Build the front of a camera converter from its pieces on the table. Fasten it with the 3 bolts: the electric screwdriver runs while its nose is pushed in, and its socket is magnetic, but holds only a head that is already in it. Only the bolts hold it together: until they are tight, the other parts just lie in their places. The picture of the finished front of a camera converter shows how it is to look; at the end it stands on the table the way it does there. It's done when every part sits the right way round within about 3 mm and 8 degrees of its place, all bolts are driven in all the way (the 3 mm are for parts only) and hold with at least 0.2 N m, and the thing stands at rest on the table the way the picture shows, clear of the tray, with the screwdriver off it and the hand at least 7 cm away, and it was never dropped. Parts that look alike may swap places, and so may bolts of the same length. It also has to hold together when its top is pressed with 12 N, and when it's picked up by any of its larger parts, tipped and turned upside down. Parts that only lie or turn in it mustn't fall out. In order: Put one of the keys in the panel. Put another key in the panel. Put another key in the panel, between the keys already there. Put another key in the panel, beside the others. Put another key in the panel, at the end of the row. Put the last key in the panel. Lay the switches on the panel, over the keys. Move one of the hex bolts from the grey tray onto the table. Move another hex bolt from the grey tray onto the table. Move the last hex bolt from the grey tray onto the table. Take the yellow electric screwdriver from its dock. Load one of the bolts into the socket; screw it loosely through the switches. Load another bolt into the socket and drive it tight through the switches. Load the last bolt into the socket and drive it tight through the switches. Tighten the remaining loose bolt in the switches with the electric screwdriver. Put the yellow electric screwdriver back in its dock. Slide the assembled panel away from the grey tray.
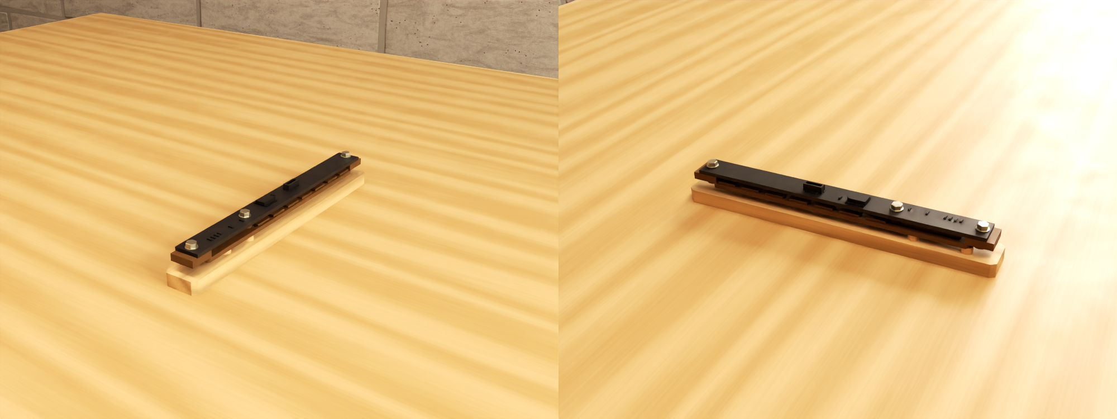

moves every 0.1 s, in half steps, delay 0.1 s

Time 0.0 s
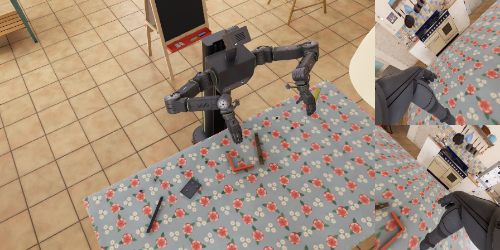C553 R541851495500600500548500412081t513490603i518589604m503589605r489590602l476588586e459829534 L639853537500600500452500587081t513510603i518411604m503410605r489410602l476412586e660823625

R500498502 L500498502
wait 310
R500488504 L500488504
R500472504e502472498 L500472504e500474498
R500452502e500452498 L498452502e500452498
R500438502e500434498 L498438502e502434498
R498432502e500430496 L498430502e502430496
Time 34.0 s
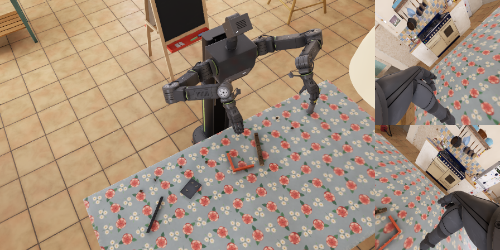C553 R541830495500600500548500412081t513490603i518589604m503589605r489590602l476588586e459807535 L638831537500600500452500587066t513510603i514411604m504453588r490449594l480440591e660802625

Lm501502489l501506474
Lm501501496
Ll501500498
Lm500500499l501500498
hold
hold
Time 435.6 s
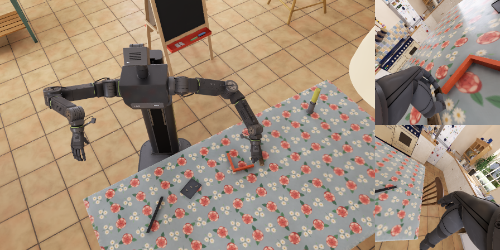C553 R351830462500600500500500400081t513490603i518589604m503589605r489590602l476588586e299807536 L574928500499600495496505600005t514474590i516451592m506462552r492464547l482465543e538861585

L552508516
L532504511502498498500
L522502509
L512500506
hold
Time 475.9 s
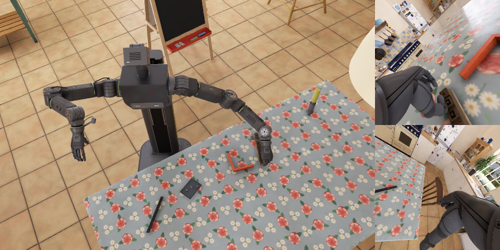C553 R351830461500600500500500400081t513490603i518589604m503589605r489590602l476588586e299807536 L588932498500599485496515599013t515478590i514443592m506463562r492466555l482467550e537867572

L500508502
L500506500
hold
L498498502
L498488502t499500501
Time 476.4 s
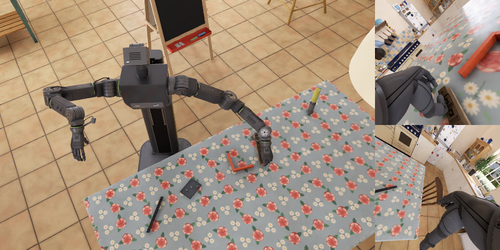C553 R351830462500600500500500400081t513490603i518589604m503589605r489590602l476588586e299807536 L589933498500599485496515599013t515478589i514443592m506463562r492466555l482467550e536868571

L498482502
hold
L494490502
L480494501
L472496499
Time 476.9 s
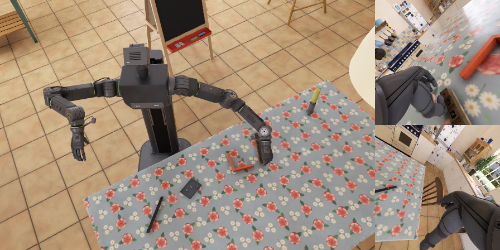C553 R351830462500600500500500400081t513490603i518589604m503589605r489590602l476588586e299807536 L588931498500599485496515599013t514478591i514443592m506463562r492466555l482467550e537867573

L478502501
L490506500
L496508502
L498508502
L500508502
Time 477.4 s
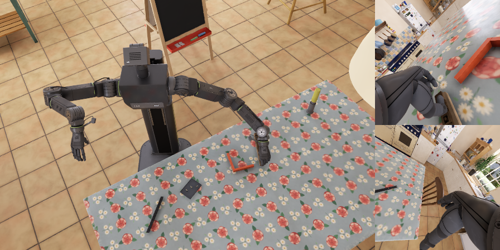C553 R351830461500600500500500400081t513490603i518589604m503589605r489590602l476588586e299807536 L585932498500599485496515599013t514478591i514443592m506463562r492466555l482467550e536867576

L500508502
hold
L498500502
L498488502t501501501
L500482502
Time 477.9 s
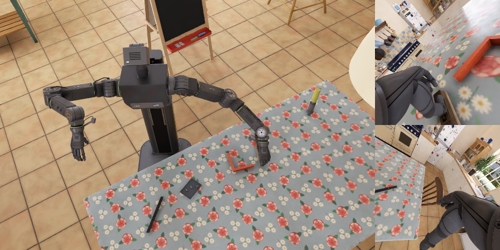C553 R351830462500600500500500400081t513490603i518589604m503589605r489590602l476588586e299807536 L585933498500599485496515599012t514478590i514443592m506463562r492466555l482467550e536868575

L500482502
L502490510504500500500
L511494528514500500500e514472502
L519496539520500501500
L515496531516500501500
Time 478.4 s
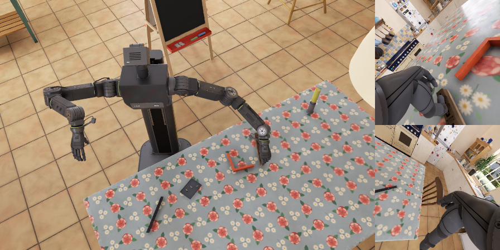C553 R351830461500600500500500400081t513490603i518589604m503589605r489590602l476588586e299807536 L586931500500599490496510599013t515478591i514443592m506463562r492466555l482467550e537865576

hold
hold
hold
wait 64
L500494502
L506482500
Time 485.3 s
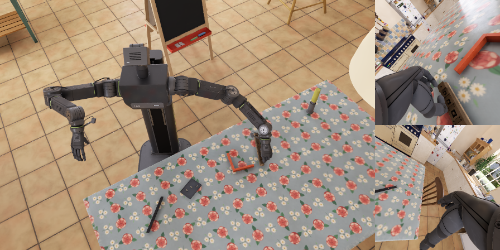C553 R351830461500600500500500400081t513490603i518589604m503589605r489590602l476588586e299807536 L588931503500600495496505600013t515478591i514443592m506463562r492466555l482467550e539862576

L516476495
L537482483
L551492476
L549498476
L535500479502500498500
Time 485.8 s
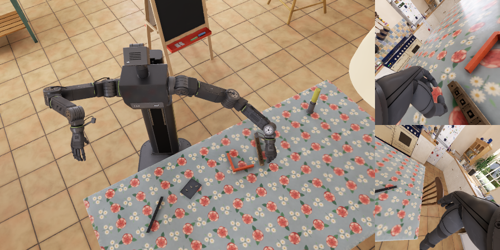C553 R351829462500600500500500400081t513490603i518589604m503589605r489590602l476588586e299807536 L593928501500600495496505600013t515478591i514443592m506463562r492466555l482467550e539862568

L516500489502500498500
hold
L500496502
hold
hold
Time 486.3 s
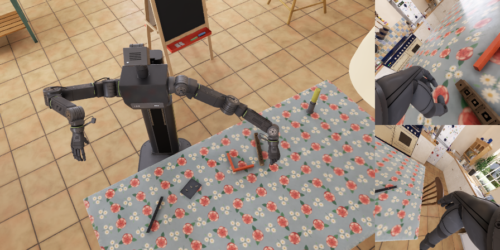C553 R351829462500600500500500400081t513490603i518589604m503589605r489590602l476588586e299807536 L598928498500600496496504600013t515478591i514443592m506463562r492466555l482467550e538862556

hold
hold
hold
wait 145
B501498501
B504492505
